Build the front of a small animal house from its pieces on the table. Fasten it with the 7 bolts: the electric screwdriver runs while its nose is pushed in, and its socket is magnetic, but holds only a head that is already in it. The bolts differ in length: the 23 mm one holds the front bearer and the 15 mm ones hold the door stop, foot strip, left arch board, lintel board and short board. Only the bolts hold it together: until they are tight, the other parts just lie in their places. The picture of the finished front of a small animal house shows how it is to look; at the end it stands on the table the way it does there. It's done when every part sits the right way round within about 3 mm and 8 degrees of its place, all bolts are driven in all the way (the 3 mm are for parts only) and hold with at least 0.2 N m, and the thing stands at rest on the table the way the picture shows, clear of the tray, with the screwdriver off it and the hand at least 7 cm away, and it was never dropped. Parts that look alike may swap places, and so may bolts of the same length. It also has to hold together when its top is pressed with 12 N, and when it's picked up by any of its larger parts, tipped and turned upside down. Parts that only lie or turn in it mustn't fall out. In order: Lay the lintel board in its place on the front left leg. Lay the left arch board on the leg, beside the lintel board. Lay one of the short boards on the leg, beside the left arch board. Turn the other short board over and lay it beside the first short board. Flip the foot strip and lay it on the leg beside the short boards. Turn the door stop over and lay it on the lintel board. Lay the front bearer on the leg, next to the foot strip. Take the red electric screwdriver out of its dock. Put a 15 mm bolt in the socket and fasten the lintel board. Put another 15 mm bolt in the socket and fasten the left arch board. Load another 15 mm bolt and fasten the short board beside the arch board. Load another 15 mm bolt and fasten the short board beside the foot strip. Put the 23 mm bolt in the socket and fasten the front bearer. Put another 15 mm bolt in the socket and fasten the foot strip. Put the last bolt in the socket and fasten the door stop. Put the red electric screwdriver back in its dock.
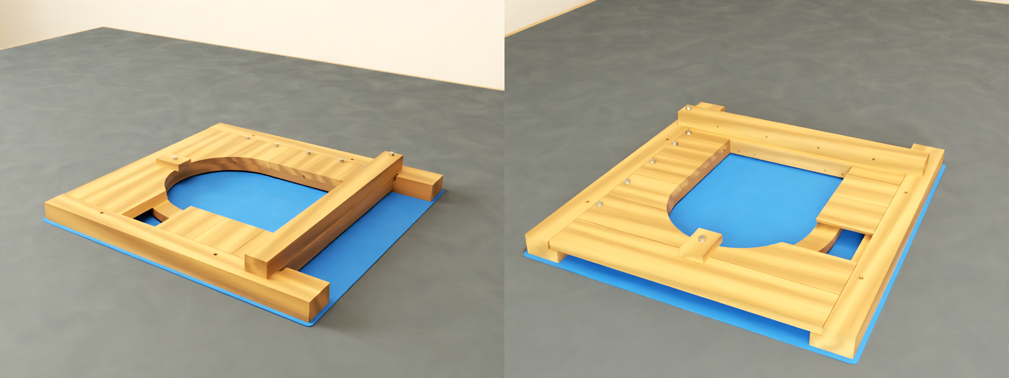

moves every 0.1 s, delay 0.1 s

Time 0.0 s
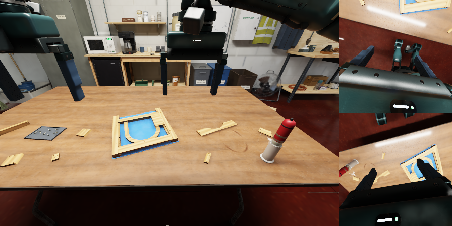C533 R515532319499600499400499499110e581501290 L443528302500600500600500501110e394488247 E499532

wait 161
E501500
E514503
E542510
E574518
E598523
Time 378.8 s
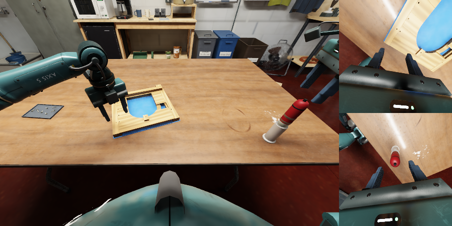C544 R606553321498600501533500594069e632530257 L453585331501600500577499564059e393543288 E500544

hold
hold
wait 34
R500501500
R500504500
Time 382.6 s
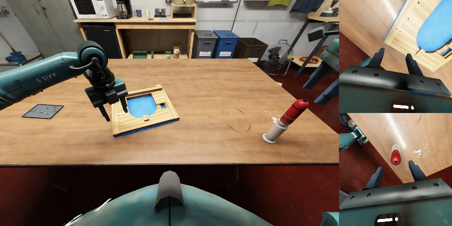C544 R607553320498600500534500594069e632530256 L453585330500600500577499564059e393543288 E500544

R500507500
R500512500
R499517501
R499520501
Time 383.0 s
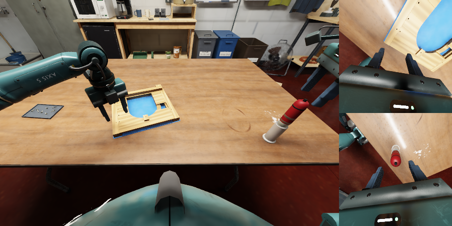C544 R607556320498600500534500594069e633531255 L453585331501600500577499564059e393543288 E500544

R499520501
R499519500
R500519500
R500519500
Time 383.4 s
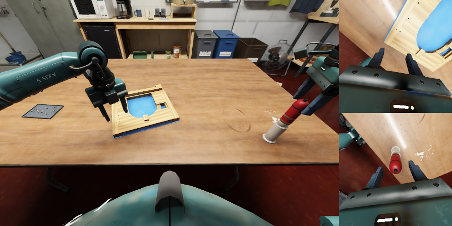C544 R606565321498600500534500594069e633533254 L453585330500600500577499564059e393543288 E500544

R500519500
R500518500
R500516500
R500512500
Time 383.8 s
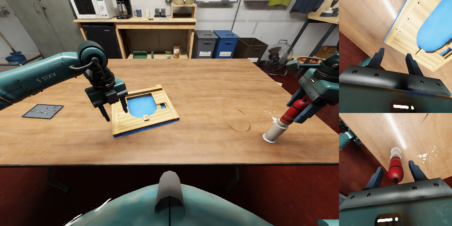C544 R606573321498600500534500594069e634535252 L453585331500600500577499564059e393543288 E500544

R500507500
R500503500
R500501500500500500460
R500500500500500500460
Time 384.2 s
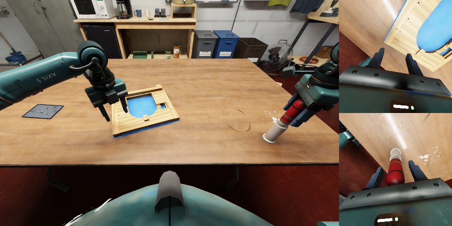C544 R606577321498600500534500594069e634536252 L453585331500600500577499564059e393543288 E500544

R500500500500500500460
R500500500500500500460
R500500500500500500460
R500500500500500500463
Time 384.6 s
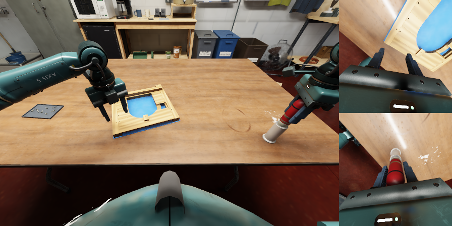C544 R606577321499600500534500594037e634536252 L453585331500600500577499564059e393543288 E500544

hold
hold
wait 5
Re498521505
Le500500500
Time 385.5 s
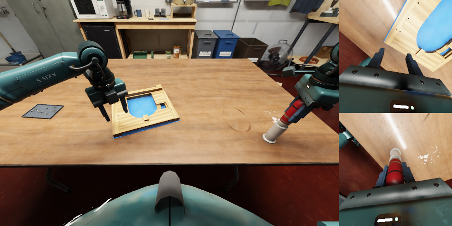C544 R606577321499600501534500594034e634536251 L453585330500600500577499564059e393543288 E500544

hold
R500499500
R500497500
R500494500
